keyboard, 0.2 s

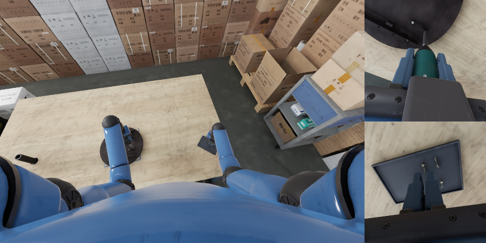R 212 954 369, -1 100 -1, 81 0 -58, 8. L -342 807 329, 1 100 0, 86 0 52, 36. Base. Camera 993, 0 87 50, 100 0 0

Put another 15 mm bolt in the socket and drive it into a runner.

R> f10 L> f2 x10
